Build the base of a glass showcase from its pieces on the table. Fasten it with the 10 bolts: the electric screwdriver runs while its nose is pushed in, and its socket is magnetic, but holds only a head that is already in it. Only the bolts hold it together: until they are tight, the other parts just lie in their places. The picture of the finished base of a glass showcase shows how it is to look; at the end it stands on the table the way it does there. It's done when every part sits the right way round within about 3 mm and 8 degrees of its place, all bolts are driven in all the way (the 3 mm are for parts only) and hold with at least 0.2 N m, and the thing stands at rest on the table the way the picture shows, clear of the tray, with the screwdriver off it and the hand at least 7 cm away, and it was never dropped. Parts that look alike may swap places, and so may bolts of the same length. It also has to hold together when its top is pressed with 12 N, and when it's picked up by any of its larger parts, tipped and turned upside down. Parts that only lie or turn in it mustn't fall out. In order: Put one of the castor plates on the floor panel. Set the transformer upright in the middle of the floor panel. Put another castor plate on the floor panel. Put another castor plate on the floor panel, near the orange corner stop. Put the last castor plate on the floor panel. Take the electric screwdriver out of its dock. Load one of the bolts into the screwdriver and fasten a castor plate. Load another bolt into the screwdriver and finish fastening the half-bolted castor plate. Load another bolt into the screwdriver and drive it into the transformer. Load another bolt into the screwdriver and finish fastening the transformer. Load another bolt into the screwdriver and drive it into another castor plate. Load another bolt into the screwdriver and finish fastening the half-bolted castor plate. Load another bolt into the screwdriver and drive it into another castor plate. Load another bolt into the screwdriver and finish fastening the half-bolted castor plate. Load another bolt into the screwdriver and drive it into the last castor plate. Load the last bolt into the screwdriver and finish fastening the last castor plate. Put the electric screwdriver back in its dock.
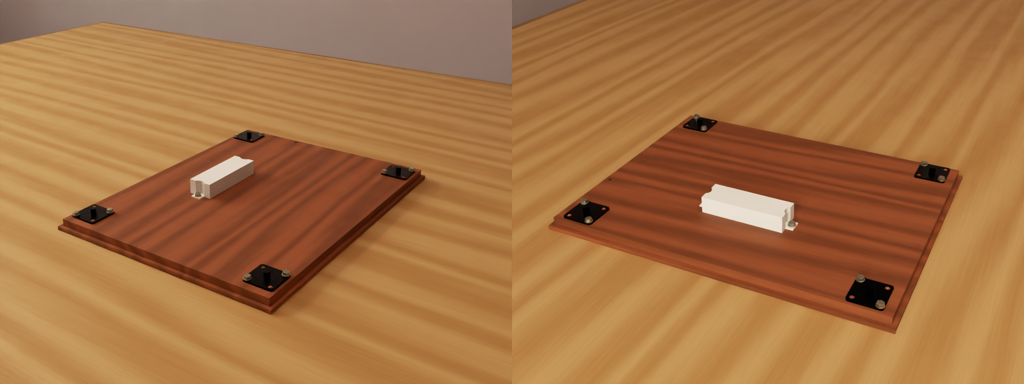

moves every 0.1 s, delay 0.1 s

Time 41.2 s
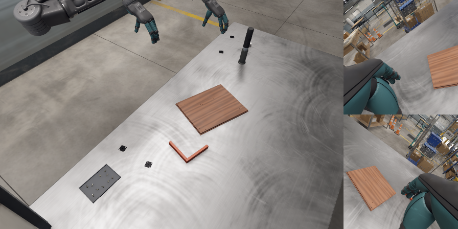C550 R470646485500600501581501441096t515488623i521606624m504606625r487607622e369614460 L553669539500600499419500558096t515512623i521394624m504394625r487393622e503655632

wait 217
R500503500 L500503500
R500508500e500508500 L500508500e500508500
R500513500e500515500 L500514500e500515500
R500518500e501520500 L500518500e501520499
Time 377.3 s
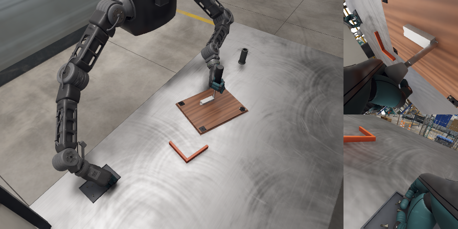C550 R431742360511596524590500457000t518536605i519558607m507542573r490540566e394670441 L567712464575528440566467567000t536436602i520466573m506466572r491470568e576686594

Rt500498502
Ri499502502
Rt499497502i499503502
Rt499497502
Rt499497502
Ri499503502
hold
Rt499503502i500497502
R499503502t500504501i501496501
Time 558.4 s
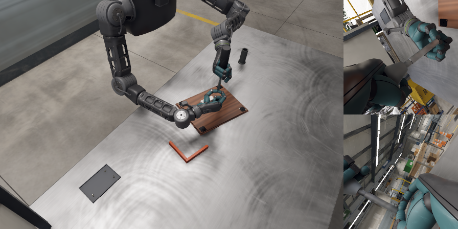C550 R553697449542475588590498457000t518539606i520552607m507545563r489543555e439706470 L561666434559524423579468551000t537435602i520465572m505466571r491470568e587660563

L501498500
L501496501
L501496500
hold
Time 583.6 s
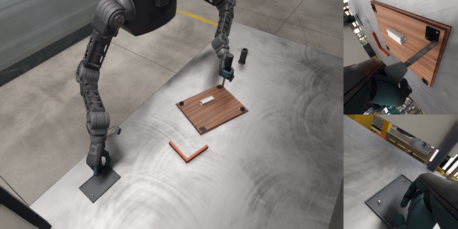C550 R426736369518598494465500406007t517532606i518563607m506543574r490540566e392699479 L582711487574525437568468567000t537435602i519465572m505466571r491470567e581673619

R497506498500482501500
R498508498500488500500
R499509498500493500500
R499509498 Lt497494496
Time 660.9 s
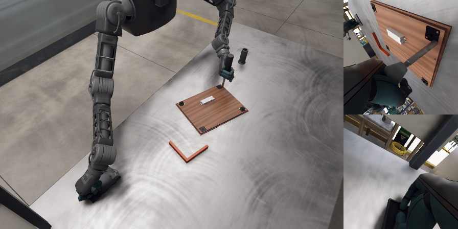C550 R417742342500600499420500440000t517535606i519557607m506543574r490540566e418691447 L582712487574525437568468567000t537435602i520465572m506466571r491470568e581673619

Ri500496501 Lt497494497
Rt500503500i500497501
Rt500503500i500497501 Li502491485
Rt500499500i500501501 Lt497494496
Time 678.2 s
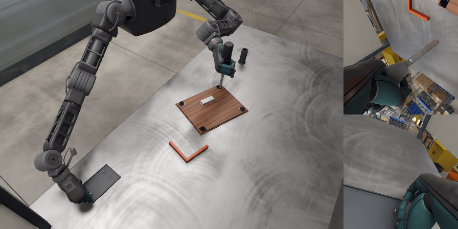C550 R414740341517598513559500419000t518541606i520552607m506545563r490543556e402674439 L567661439589522459546468583000t537435602i520465572m506466571r491470568e578668552

R503503503500498500500
R504502504500497500500
R504501506500496500500
R503500508500497500500
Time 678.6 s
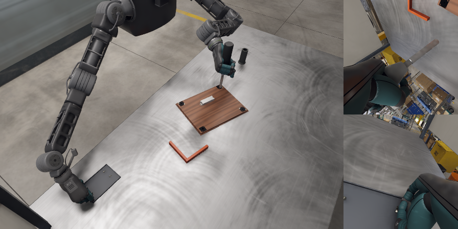C550 R415741342517598513561500421000t518541606i520552607m506545563r490543556e403675439 L567661439589522459546468583000t537435602i520465572m506466571r491470568e578668552

R501500509500497500500
R501501509500497500500
R502500507500497500500 Lr499488481
R503500507500498500500
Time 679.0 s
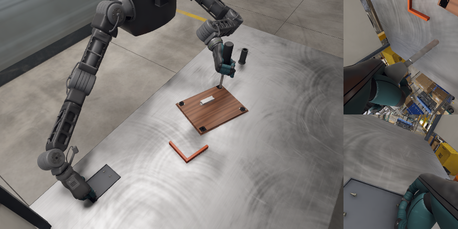C550 R416742346516598514565500424000t518541606i520552607m506545563r490543556e401678442 L567661439589522459546468583000t537435602i520465572m506466571r491470568e578668552

R502500508500498500500
R501500508
R501499508
R501499507500501500500 Lm500490483
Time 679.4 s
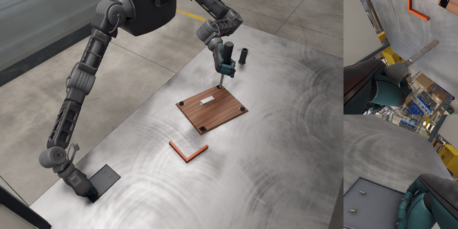C550 R416742349515598514567500426000t518541606i520552607m506545563r490543556e398680446 L567661439589522459546468583000t537435602i520465572m506466571r491470568e578668552

R501500507500505500500
R501500506500512500500
R502500505500518500500
R502500504500521499500
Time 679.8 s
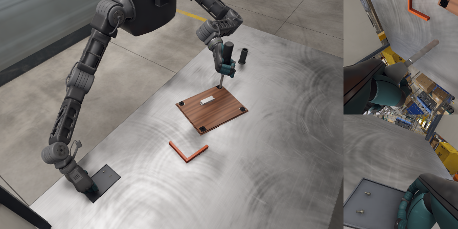C550 R417741352516598513561500421000t518541606i520552607m506545563r490543556e395684452 L567661439589522459546468583000t537435602i520465572m505466571r491470568e578668552

R502500503500523499500
R502500502500524500500
R502500502500524500500
R503500503500523500500
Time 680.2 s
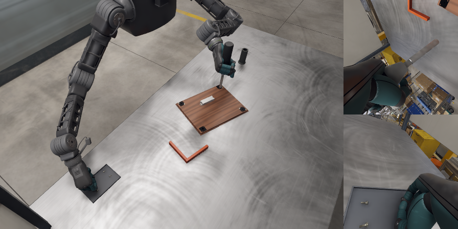C550 R417741353520598508536500407000t518541606i520552607m506545563r490543556e392690461 L567661439589522459546468583000t537435602i520465572m505466571r491470568e578668552

R503500503500523500500
R503500502500524500500
R504501501500524500500
R505500501500524500500
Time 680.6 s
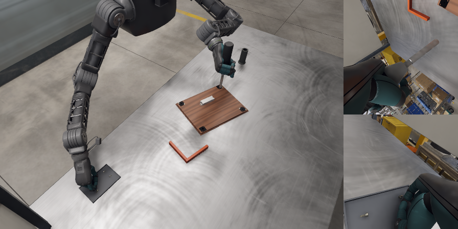C550 R419742354521598500498501400000t518541606i520552607m506545563r490543556e395696468 L567661439589522459546468583000t537435602i520465572m505466571r491470568e578668552

R505500501500524500500 Lr499488480
R504500500500524500500 Lt497494496
R504500500500523501500
R504500500500523501500
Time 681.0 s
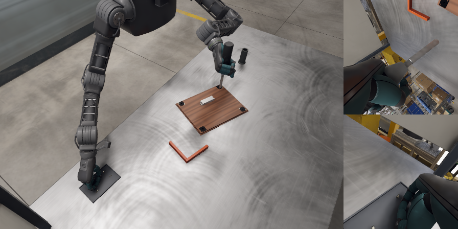C550 R420742355520598493464501407000t518541606i520552607m506545563r490543556e403701470 L567661439589522459546468583000t537435602i520465572m505466571r491470568e578668552

R505500500500524500500
R504500500500524500500 L500499500
R504499499500523501500
R503499499500521501500
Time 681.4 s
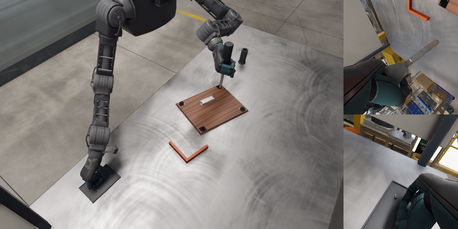C550 R422742355517598486434501425000t518541606i520552607m506545563r490543556e414704469 L567661439589522459546468583000t537434601i520465572m505466571r491470568e578668552

R503497501500518500500e516498492
R502493504500512500500
R502490506500507500500
R502490507 Lm501490482
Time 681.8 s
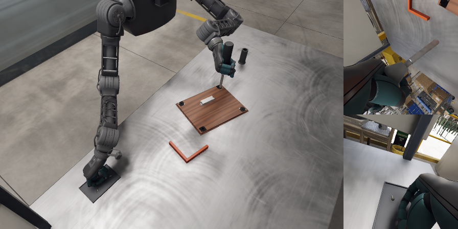C550 R423740355512598482417501444000t518541606i520552607m506545563r490543556e421704467 L567661439589522459546468583000t537434601i520465572m505466571r491470568e578668552

R502492505 Lt497495497
R501496502
hold
hold
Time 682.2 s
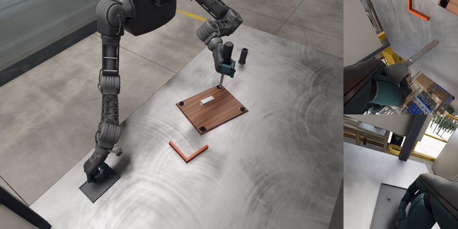C550 R424737357512598482416501446000t518541606i520552607m506545563r490543556e422704468 L567661439589522459546468583000t537434601i520465572m506466571r491470568e578668552

hold
hold
hold
hold
Lr499488481
hold
hold
hold
hold
hold
hold
hold
Lt498494497
hold
hold
hold
hold
Lm500490482
hold
hold
hold
Lt497494497
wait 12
Lm501490483
hold
R500500500500498500500t500504498i500497499
R499499499501494501500i500496498
R497499497501488501500i500497499m500500501r500500501
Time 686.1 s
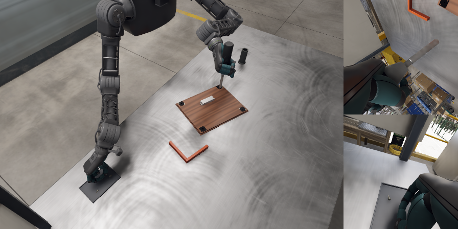C550 R424737357512598483417501444000t517541606i519552607m506545563r490543556e421704468 L567661439589522459546468583000t537435602i520465572m506466571r491470568e578668552

R496500494501482501500t500501499i500499500m500498504r500498505
R495500492501477501500t500496500i499505500m500498507r500500507
R494499491501472501500t500498500i499504500m500499506r500498508 Lt496494496
R495498491501469501500t500495500i499506500m500500504r500499505
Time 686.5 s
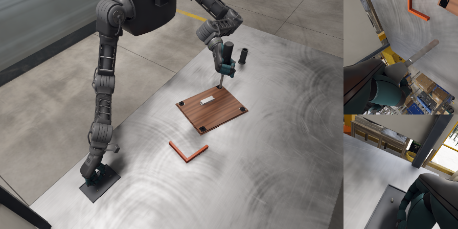C550 R422737355514598488436500423000t517539606i519555607m506543568r490542562e415703468 L567661439589522459546468583000t537435602i520465572m506466571r491470568e578668552

R495498491500469501500t501498500i500502500m500500502e468488496
R496498492500469501500t500495500i499504500m500500502
R496499492500469501500t500498500i500501500m500500502r500500501
R496498491500469501500t500496500i499504500m500500502
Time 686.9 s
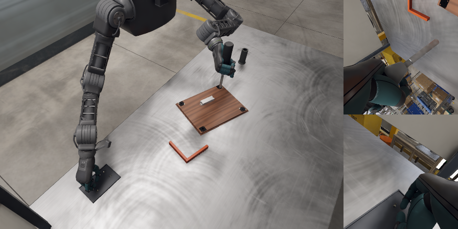C550 R420736352515599496476500403001t517535606i518559607m506543571r490541565e402699466 L567661439589522459546468583000t536434601i520465572m506466571r491470568e578668552

R495498491500469501500t500498500i500502500m500500502 Lm500490482
R495498491500469501500t500497500i499502500m500501502
R495500491500469501500i500501500 Lt497495497
R496500491500469501500
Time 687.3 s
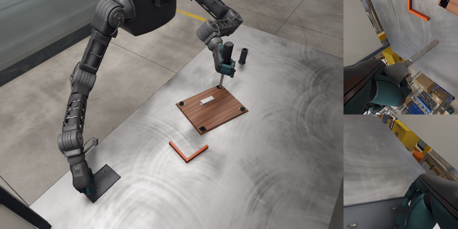C550 R417736348513599503521500402006t517532606i518562608m506543574r490541566e394690460 L567661439589522459546468583000t536434601i520465572m505466571r491470568e578668552

R497499492499468501500
R497498492499470501500
R497498493499474501500
R498499494499480501500
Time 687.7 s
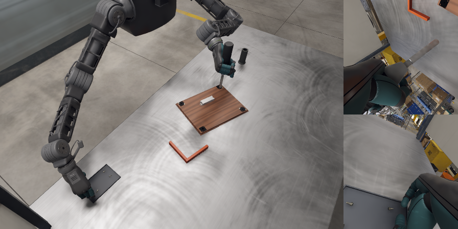C550 R416735345509599507561500421007t517531606i518563608m506543574r490541566e395682449 L567661439589522459546468583000t536434601i520465572m505466571r491470568e578668552

R499500496499487501500 Lt498495498
R500500498500493501500
hold
R500500499500499500500
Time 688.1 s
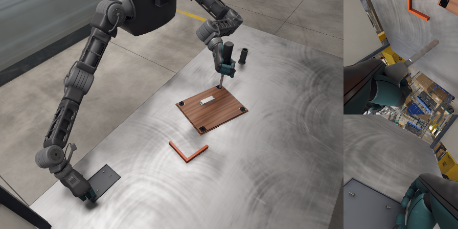C550 R415735343507599508573500432007t517531606i518563608m506543574r490541566e399676442 L567661439589522459546468583000t537435602i520465572m505466571r491470568e578668552

R500500500
hold
hold
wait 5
Lt497494496
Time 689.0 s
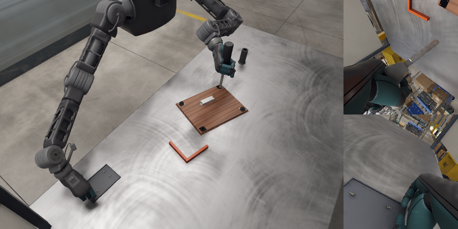C550 R415735343507599508574500432007t517531606i518563608m506543574r490541566e399676442 L567661439589522459546468583000t537435602i520465572m506466571r491470568e578668552

hold
hold
hold
hold
Lm501490483
hold
hold
hold
Lr499488480
hold
Lt497495497
hold
hold
hold
Lt497495498
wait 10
Rt500501500i500499500 Lt497494496
R504503501t500502499i500498499m500500499r500500499 Lm500490482
R509506502500499500500i500497499m500500497r500500497
R512510503500498500500t500502499m500500497
R511512503500498500500t500502500m500500497r500500497 Lr500488481
R507511502i500498500m500500497r500500497
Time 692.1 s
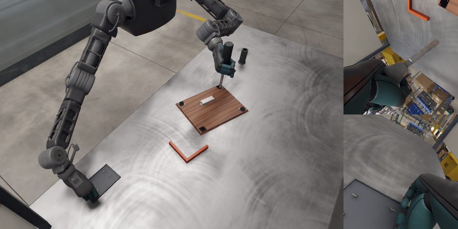C550 R418737344507599508575500433004t517533605i518560607m506543571r490541564e400677442 L567661439589522459546468583000t537435601i520465572m505466571r491470568e578668552

R504508500t500502500m500500497r500500497
R501504499m500500497r500501497
Rt500502501i500498501m500500506r500499505
R500501499t500500501i500499500m500500506 Lt498495497
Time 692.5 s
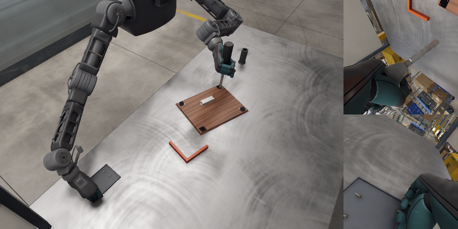C550 R420741344507599508575500434001t517535605i518558607m506544568r490541560e402678442 L567661439589522459546468583000t537435601i520465572m505466571r491470568e578668552

Rt500502499i500498499m500500502r500500502
R501501501t500502499i500498499m500500497r500501497
R502501502r500500497
R502501504m500500497r500500497 Lr499488481
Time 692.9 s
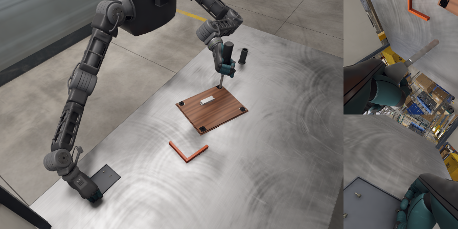C550 R420741344507599508575500434000t517537605i519556607m507543571r490541563e402678442 L567661439589522459546468583000t537435601i520465572m505466571r491470568e578668552

R502500505t500501500i500499500m500500497
R503500506i500499500r500501498
R503501506t500501500i500498500m500501498
R503501507500501500500t500499501i500501501m500498504r500500506
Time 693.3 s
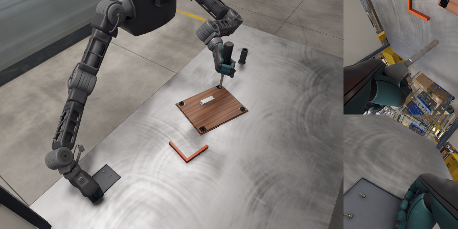C550 R421742346507599508575500434000t518538605i519555607m507543567r490541560e400680444 L567661439589522459546468583000t537435601i520465572m505466571r491470568e578668552

R502500507i500502502m500498505r500499506
R502501508t500500501
R502501506
R502500505m500502503
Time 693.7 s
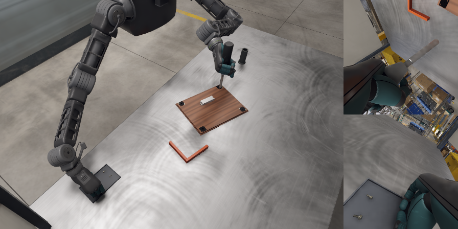C550 R422742350507599508575500433000t518537606i519557608m507541571r490540565e398682448 L567661439589522459546468583000t537435601i520465572m505466571r491470568e578668552

R502500506i500500499
R502500507500501500500 Lt497495498
R501501507
R501500506
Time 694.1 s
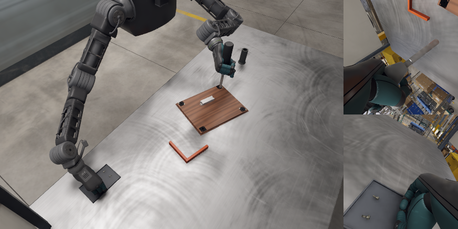C550 R423742352507599508574500433000t518538606i519557608m507543574r490540566e396684451 L567661439589522459546468583000t537435601i520465572m505466571r491470568e578668552

R501499506 Lt497494497
R501499506 Lm501490483
R501500505t500497500i499502500
R500500503
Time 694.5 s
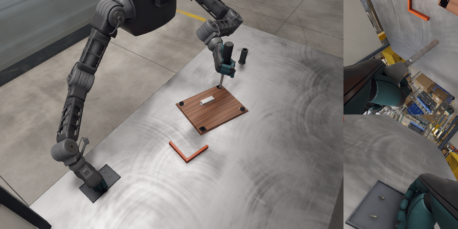C550 R423742355507599508574500433000t518538606i519557608m507543574r490540566e394686454 L567661439589522459546468583000t537435602i520465572m505466571r491470568e578668552

hold
R500498499
R500495499t500497500i500504500
R496492499503500497500t500496500 Lt497494496
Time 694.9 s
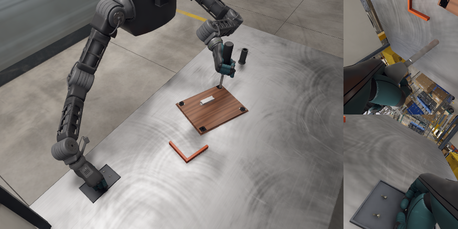C550 R423742356507599508574500433001t517535606i518559608m507543574r490540566e394686455 L567661439589522459546468583000t537435602i520465572m506466571r491470568e578668552

R492490499506500494500
R489490498508500493500
R489492497508500493500
R493496498505500495500 Lr498488480
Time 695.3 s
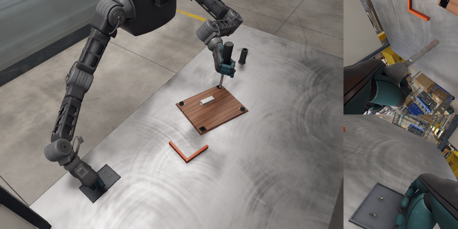C550 R420738356514598515574500433007t517531606i518563608m507543574r490540566e394683451 L567661439589522459546468583000t537435602i520465572m506466571r491470568e578668552

hold
hold
hold
R500500499
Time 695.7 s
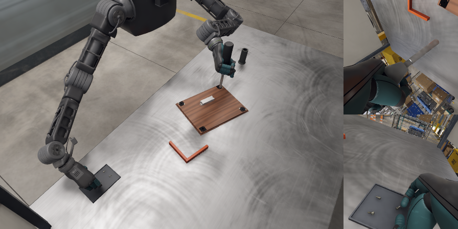C550 R419737355518596519574500433007t517531606i518563608m507543574r490540566e395681449 L567661439589522459546468583000t537435601i520465572m506466571r491470567e578668552

Lr499488481
hold
R500500500
hold
Lm500490482
hold
Lr500488480
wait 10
Lt497495497
hold
hold
Lr499488481
hold
hold
hold
hold
hold
hold
hold
hold
hold
Lm501490483
hold
hold
hold
R500499500500501500500
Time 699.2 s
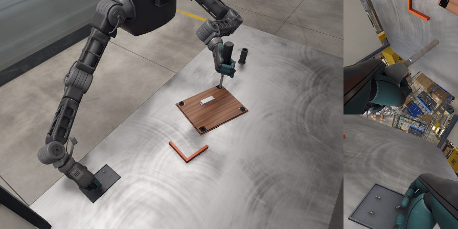C550 R419737355518597519574500433007t517531606i518563608m507543574r490540566e395681449 L567661439589522459546468583000t537435601i520465572m506466571r491470568e578668552

R500496500
R501494500500504500500
R501493499500509500500
R501495500500515500500
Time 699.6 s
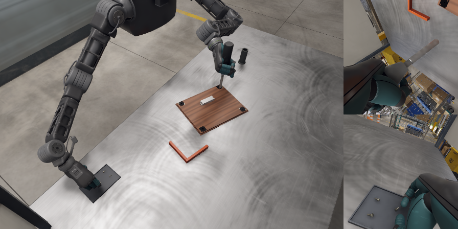C550 R419735355518597518571500429007t517531606i518563608m507543574r490540566e394682450 L567661439589522459546468583000t537435601i520465572m506466571r491470568e578668552

R501497502500522500500
R501499503500527500500
R501501503500530500500
R502502503500531500500
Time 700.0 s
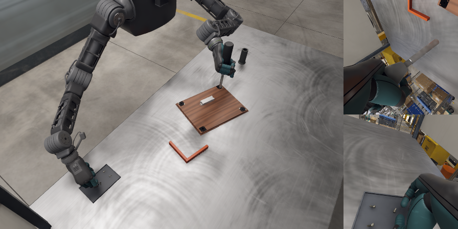C550 R419734356523597512544500410007t517531606i518563608m507543574r490540566e390687459 L567661439589522459546468583000t537435601i520465572m506466571r491470568e578668552

R502502503500532500500
R502502503500532499500e512519522
R502503503500532499500 Lt497494497
R503503503500532500500
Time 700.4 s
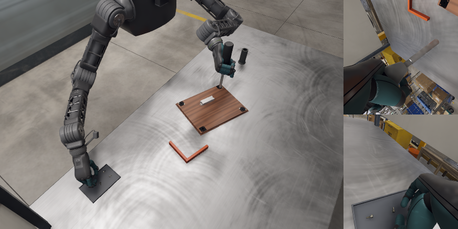C550 R420735357526596500499501400007t517531606i518563608m507543574r490540566e392694469 L567661439589522459546468583000t537435601i520465572m506466571r491470568e578668552

R504504503500531501500
R503504503500530500500
R503503502500528500500
R502502502500523500500
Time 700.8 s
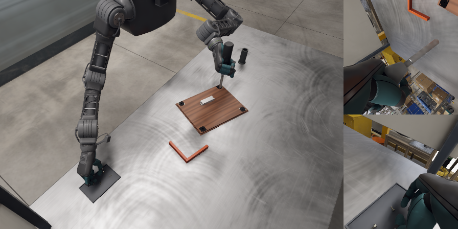C550 R421737358524596489456501410007t517531606i518563608m507543574r490540566e402702474 L567661439589522459546468583000t537435602i520465572m506466571r491470568e578668552

R502501501500516501500 Lm500490482
R501502501500510501500
R501501500
hold
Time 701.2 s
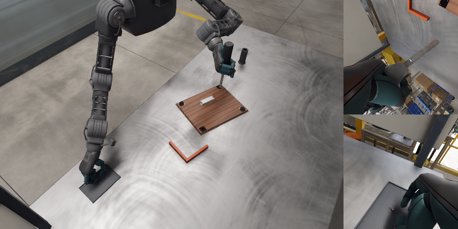C550 R421737359521596483437500422007t517531606i518563608m507543574r490540566e410705475 L567661439589522459546468583000t537435602i520465572m505466571r491470568e578668552

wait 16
Lt497495497
hold
Li501491485
hold
hold
hold
hold
hold
hold
hold
Li502491484
Lr499488480
hold
Lm501490483
hold
hold
hold
R500500498
R497501492501498500500
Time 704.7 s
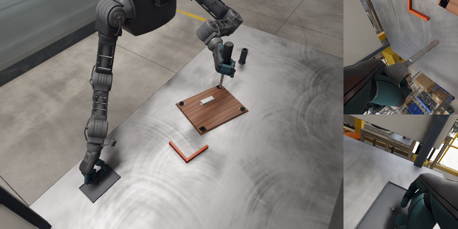C550 R421737359521597484438500422007t517531606i518563608m507543574r490540566e410705475 L567661439589522459546468583000t537435602i519465572m506466571r491470568e578668552

R494502485501496500500
R492504480500496500500
R492507480500496500500
R497509488
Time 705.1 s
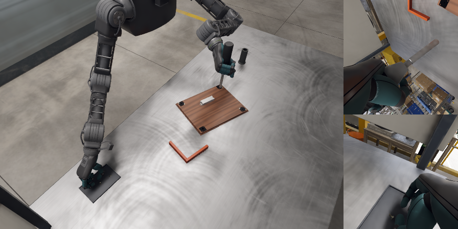C550 R419739353521597486441501419007t517531606i518563608m507543574r490540566e410703470 L567661439589522459546468583000t537435602i519465572m506466571r491470568e578668552

R501508497
R505505503
R506503505
R507501504
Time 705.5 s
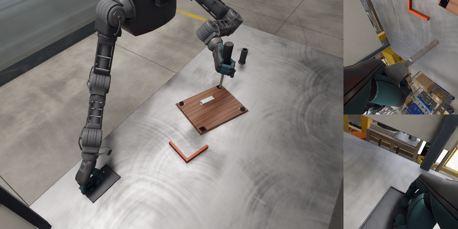C550 R419741351521597486443501418007t517531606i518563608m507543574r490540566e410702468 L567661439589522459546468583000t537435602i519465572m506466571r491470568e578668552

R507501503
R508500502
R508500501
R508499499 Lt497494497
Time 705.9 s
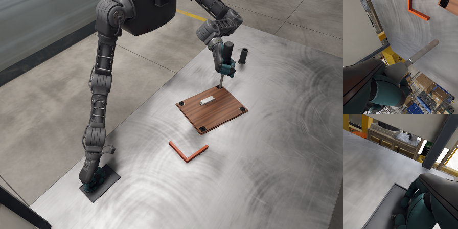C550 R421742352522597486443501418007t517531606i518563608m507543574r490540566e411703469 L567661439589522459546468583000t537435602i519465572m506466571r491470568e578668552

R508499497 Li503491484
R507500496
R506500496 Lm500490482
R505499495
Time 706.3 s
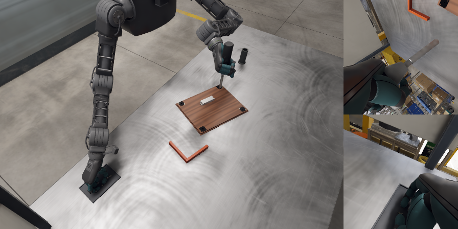C550 R425742352521597486443501418007t517531606i518563608m507543574r490540566e413703468 L567661439589522459546468583000t537435602i520465572m506466571r491470568e578668552

R503497495500499500500
R501493497500496500500
R499491501500492500500
R496492506499484500500
